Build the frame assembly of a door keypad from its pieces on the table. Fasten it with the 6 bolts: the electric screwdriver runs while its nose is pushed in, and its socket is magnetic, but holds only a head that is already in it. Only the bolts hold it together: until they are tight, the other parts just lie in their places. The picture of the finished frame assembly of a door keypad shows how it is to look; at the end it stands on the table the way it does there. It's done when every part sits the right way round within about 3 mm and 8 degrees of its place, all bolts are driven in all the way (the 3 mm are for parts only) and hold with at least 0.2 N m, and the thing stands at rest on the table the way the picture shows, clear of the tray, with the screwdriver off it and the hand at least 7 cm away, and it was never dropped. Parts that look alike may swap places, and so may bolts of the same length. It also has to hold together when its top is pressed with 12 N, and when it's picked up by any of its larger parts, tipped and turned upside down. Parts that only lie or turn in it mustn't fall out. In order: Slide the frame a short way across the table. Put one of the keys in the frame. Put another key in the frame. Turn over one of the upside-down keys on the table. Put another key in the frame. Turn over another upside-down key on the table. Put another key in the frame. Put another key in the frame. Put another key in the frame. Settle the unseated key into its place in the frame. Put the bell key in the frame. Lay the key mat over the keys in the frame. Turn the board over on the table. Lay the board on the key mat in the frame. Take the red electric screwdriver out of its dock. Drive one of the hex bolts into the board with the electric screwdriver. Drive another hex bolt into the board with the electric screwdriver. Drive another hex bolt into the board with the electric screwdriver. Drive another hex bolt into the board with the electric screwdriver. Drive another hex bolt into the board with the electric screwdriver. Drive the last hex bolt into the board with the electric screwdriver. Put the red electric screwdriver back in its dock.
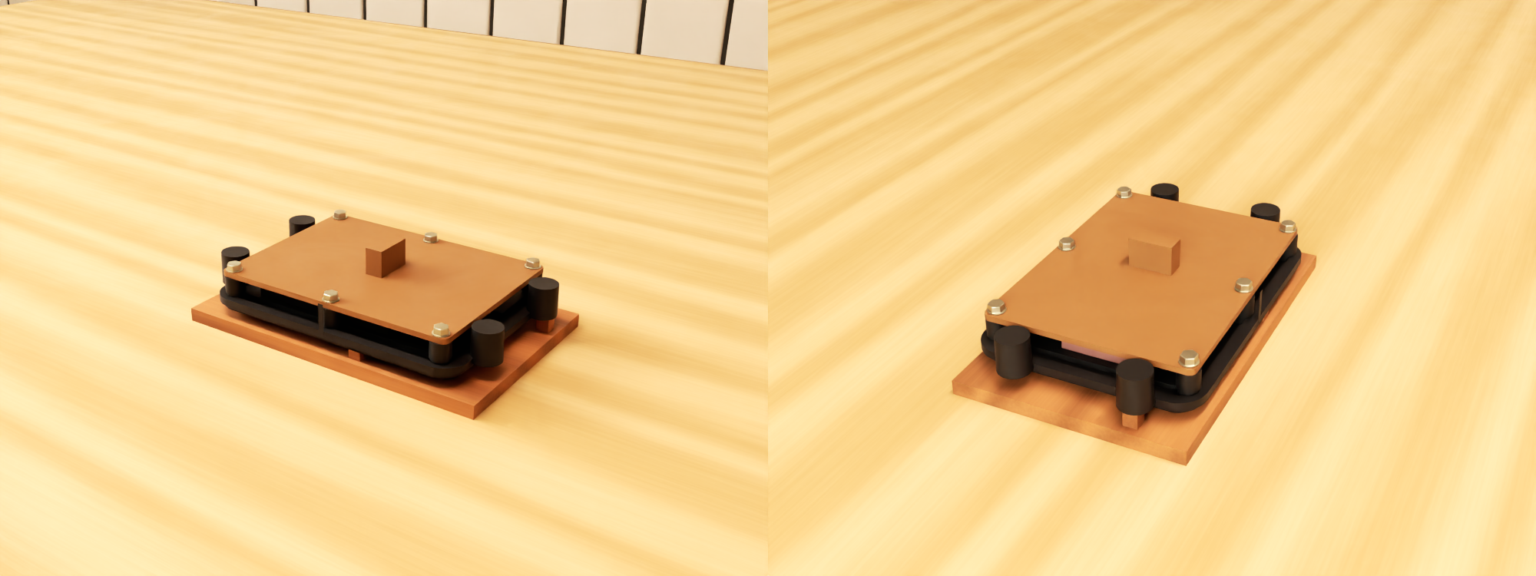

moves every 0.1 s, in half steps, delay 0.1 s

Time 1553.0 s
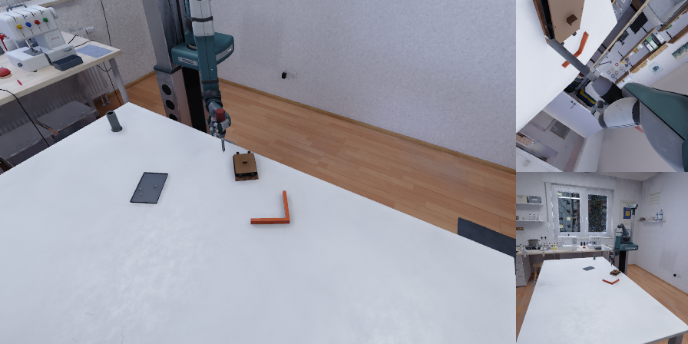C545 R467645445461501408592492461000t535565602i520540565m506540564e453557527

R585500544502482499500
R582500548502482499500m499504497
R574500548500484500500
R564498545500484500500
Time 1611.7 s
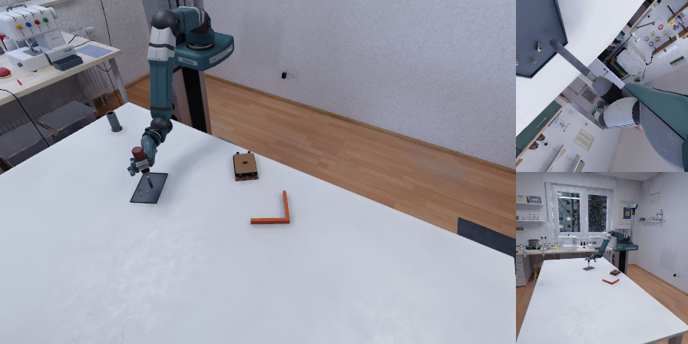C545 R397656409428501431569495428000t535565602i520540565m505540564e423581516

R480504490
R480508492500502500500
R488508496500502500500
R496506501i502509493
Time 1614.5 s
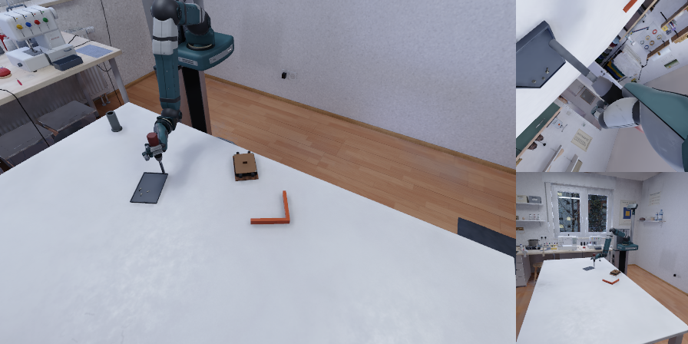C545 R404656428429500429570494429000t535565602i520540564m505540563e425572519

R513498506500498500500
hold
hold
hold
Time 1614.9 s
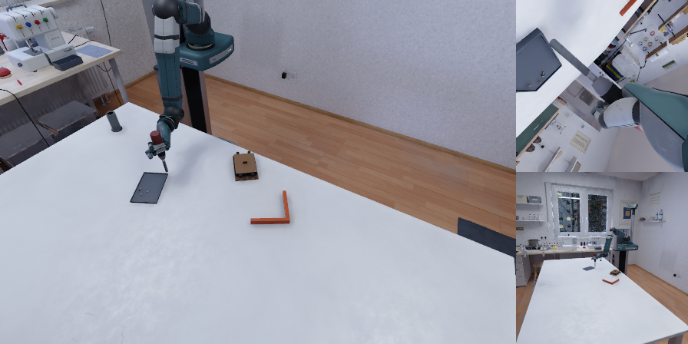C545 R406656429430500429571494430000t535565602i520540565m505540564e427571519

hold
hold
hold
hold
Rm500504497
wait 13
Rm501504497
hold
hold
hold
hold
hold
Rm500504497
hold
hold
hold
hold
hold
Rm499505497
hold
hold
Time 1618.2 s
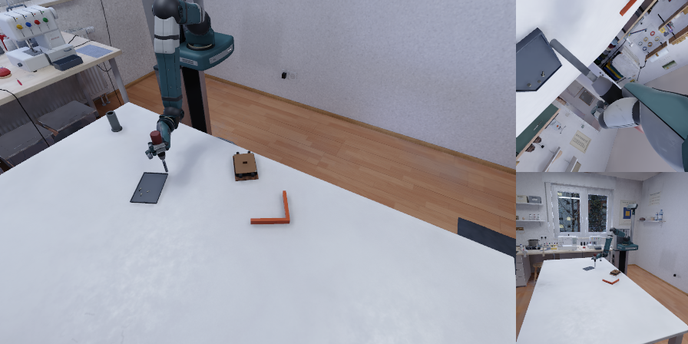C545 R406656429430500429571494430000t535565602i520540565m505540564e426571519

hold
hold
Rm501504497
hold
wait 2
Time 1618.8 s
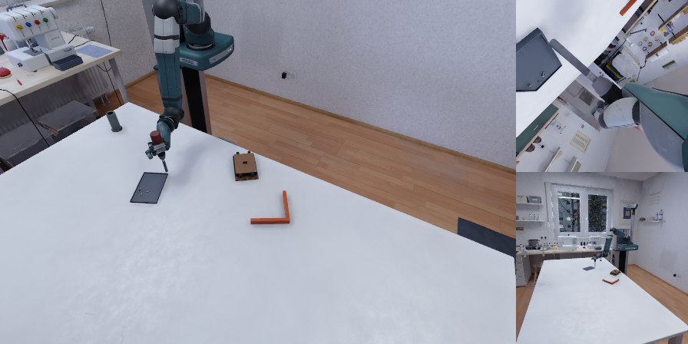C545 R406656429430500429571494430000t535565602i520540565m505540564e426571519

hold
R496498489
R489498468
R479500452501502497500
R473500442501502497500
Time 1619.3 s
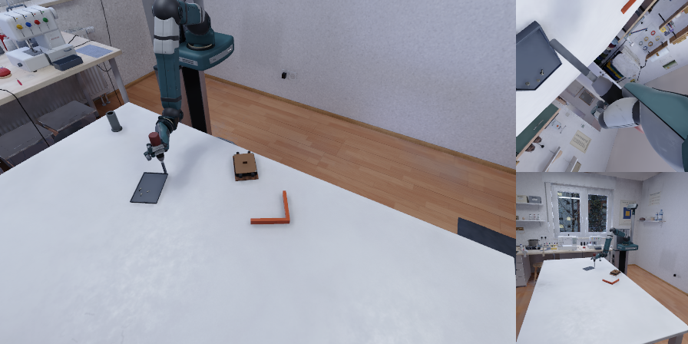C545 R405656426430500429571494430000t535565602i520540565m506540564e426572519

R474498437502502499500
R477500440500502500500m500504496
R480500450
R484498461501502497500
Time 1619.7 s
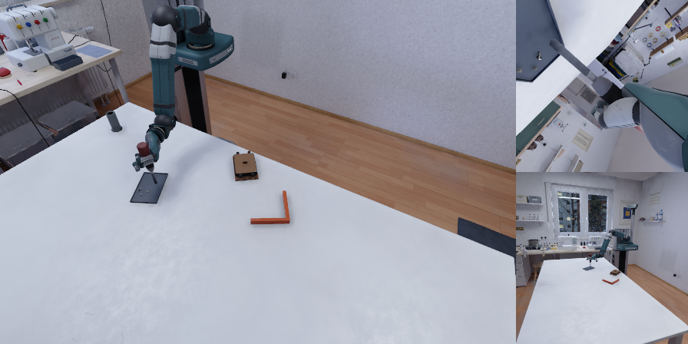C545 R399656413428500430569494428000t535565602i520540565m506540564e424579517

R492496477
R499498492
R502498499
hold
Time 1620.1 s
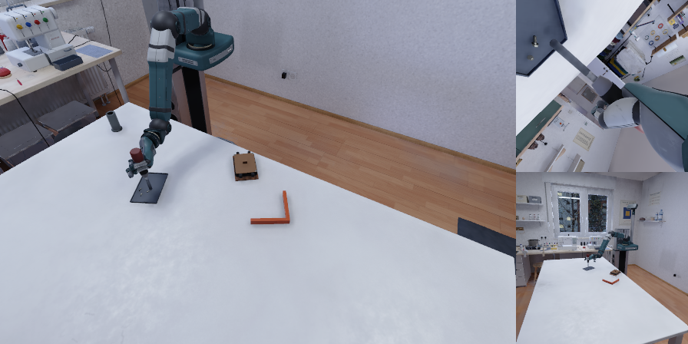C545 R396656407428501431569494428000t535565602i520540565m505540564e423582516

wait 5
R500498500
hold
hold
hold
Rm500505497
hold
hold
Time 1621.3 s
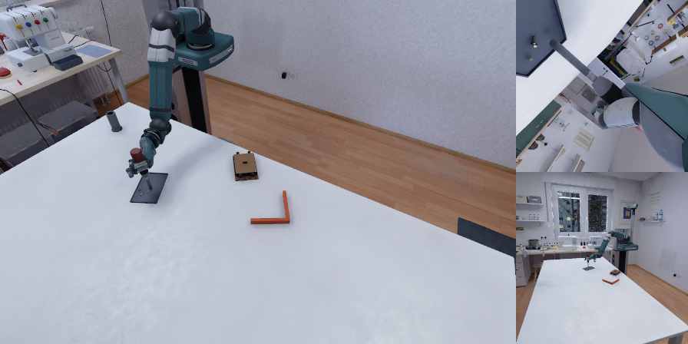C545 R397656407428501431569494428000t535565602i520540565m505540564e423582516

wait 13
R492502501
R481506500500502500500
R477508502500504500500
R484508501
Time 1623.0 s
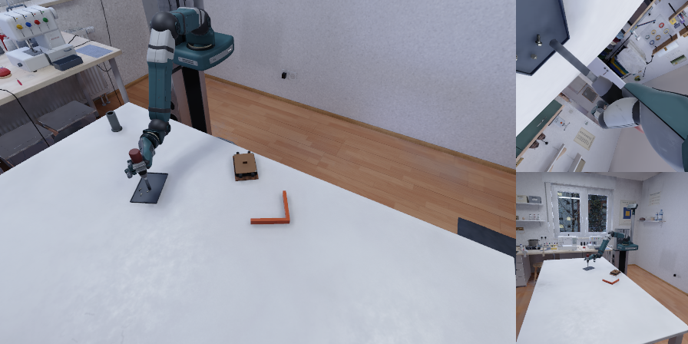C545 R395657407427500432568494427000t535565602i520540565m505540564e422583516

R493508505
R500508506
R504504511m501504496
R505502515
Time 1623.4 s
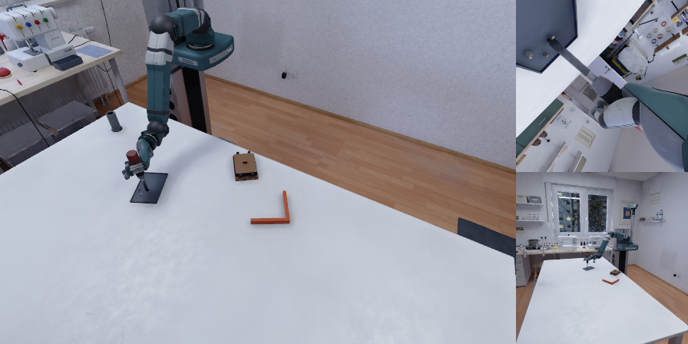C545 R392659408426500433567494426000t535565602i520540565m505540564e421585516

R507500521
R509500526
R509498526
R509498526500500500500
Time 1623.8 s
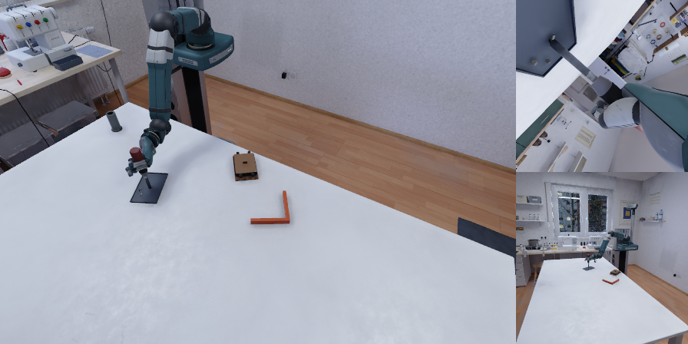C545 R394659412426501432568494427000t535565602i520540565m506540563e422582516

R509500526m500504496
R510500528
R510500528500500500500
R510500528
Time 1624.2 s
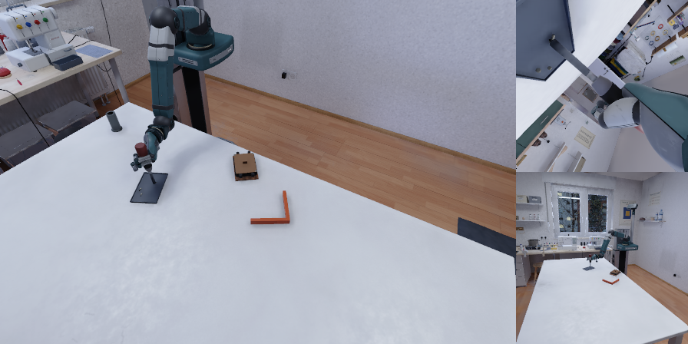C545 R396659418427501432568494427000t535565602i520540565m506540563e422579517

R507500527m499505497
R507500525500500500500
R504500518
hold
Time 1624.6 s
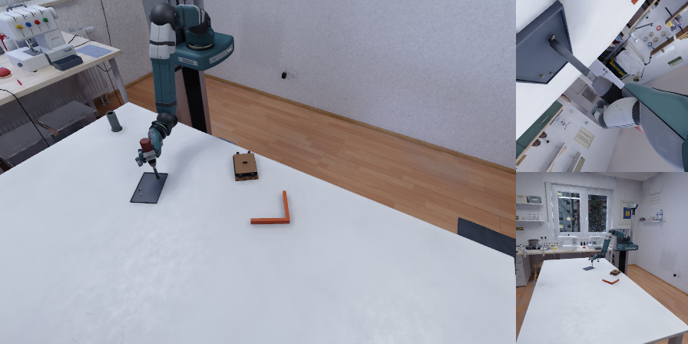C545 R399659424427500431569494427000t535565602i520540565m505540564e423576518

R498498501
R499494498
R500490500m501505497
R500488500
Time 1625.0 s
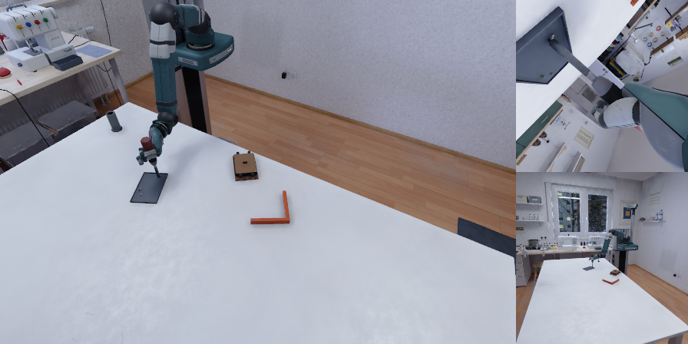C545 R399659425427500431569494427000t535565602i520540565m505540564e423576518

R504488499
R510488499501498497500
R515492501i501508493
R517496500500498500500
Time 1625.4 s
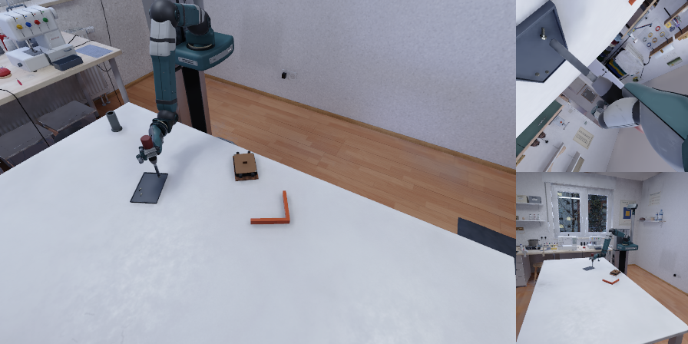C545 R400656425428501431569494428000t535565602i520540565m506540564e424574519

R513498500500498500500m500504496
R506498500
hold
hold
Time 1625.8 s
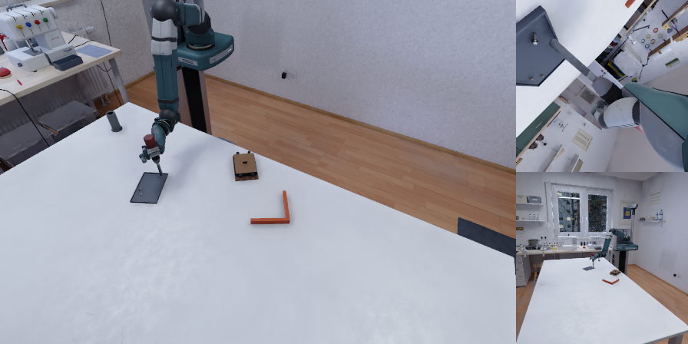C545 R402656425429500430570494429000t535565602i520540564m505540563e425573519

hold
hold
Rm500505497
hold
Ri501509494
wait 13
Ri502509494
hold
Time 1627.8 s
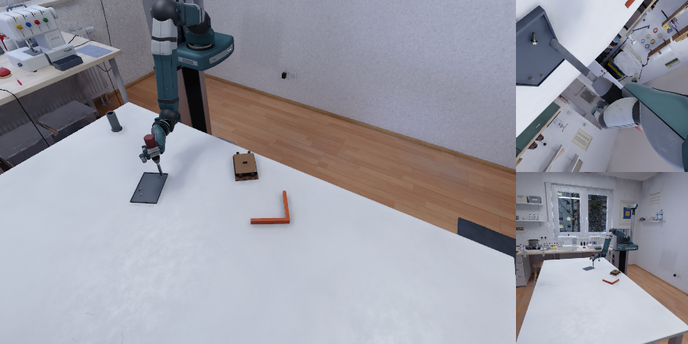C545 R402656425429500430570494429000t535565602i520540565m505540564e425573519

hold
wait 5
Rm501505496
Ri501509493
hold
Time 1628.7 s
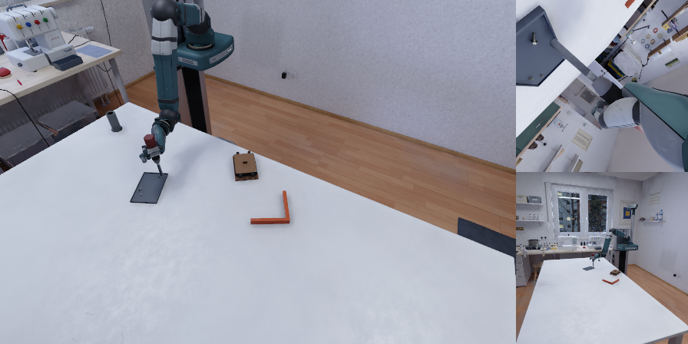C545 R402656425429500430570494429000t535565602i521540565m506540564e425573519

hold
R494502502
R484506501500502500500
R480508503499504498500m500505497
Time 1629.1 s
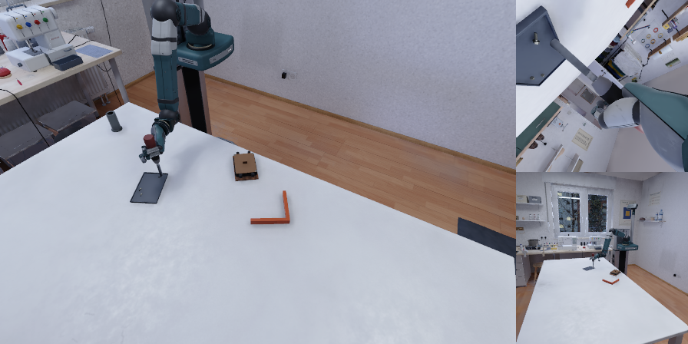C545 R401656425428500430570494428000t535565602i521540565m506540563e425573519

R484510503i500509493
R493508505
R499506504m499505496
R508504504
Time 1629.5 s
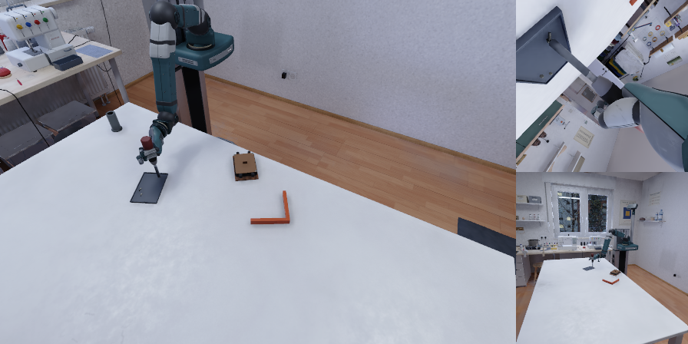C545 R399659425427500431568493427000t535565602i520540564m506540564e423575518

R515502507502498499500
R518500511502498499500i502509494
R521498512500498500500
R516498509500498500500
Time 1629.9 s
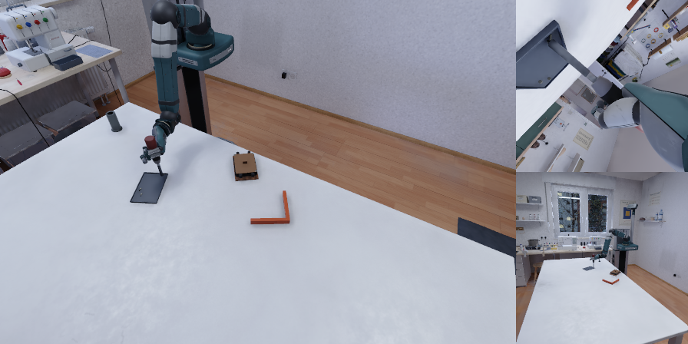C545 R402659427428501430570493429000t535565602i520540564m505540564e424575518

Rm501505497
R502498499
R500494500
R500490500
